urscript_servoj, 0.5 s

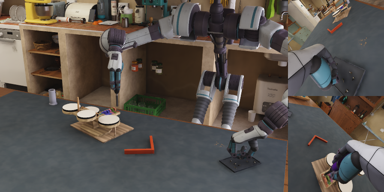R joints 54 66 -16 123 64 -77 19, 637 -353 973, -1 -2 -100, 94 34 -2, 26, tips 22 34 153, 34 80 154, 9 81 154. L joints 92 60 -78 89 106 -49 -54, 744 305 782, 5 -2 -100, -36 93 -3, 0, tips 24 -50 133, 28 -66 135, 9 -55 84. Torso joints 418. Base. Camera 2017 472 1547, -84 -41 -37, -44 90 0
servoj([0.9387, 1.1478, -0.2733, 2.1535, 1.1215, -1.3482, 0.3247]) # right
rq_move(200) # right
set_thumb([0.022, 0.034, 0.153]) # right
set_index([0.034, 0.080, 0.154]) # right
set_middle([0.009, 0.081, 0.154]) # right
servoj([1.5987, 1.0412, -1.3656, 1.5597, 1.8523, -0.8560, -0.9381]) # left
rq_move(255) # left
set_thumb([0.024, -0.050, 0.133]) # left
set_index([0.028, -0.066, 0.135]) # left
set_middle([0.009, -0.055, 0.084]) # left
set_torso([0.418])
set_base([0.000, 0.000, 0.0000])

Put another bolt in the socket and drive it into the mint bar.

servoj([0.9869, 1.1174, -0.3000, 2.1547, 1.1080, -1.3854, 0.3393]) # right
rq_move(232) # right
set_thumb([0.024, 0.055, 0.147]) # right
set_index([0.032, 0.070, 0.151]) # right
set_middle([0.009, 0.071, 0.150]) # right
servoj([1.6177, 1.0644, -1.3786, 1.7638, 1.5611, -0.6815, -0.7467]) # left
set_thumb([0.024, -0.052, 0.132]) # left
set_index([0.028, -0.065, 0.134]) # left
set_middle([0.009, -0.055, 0.085]) # left
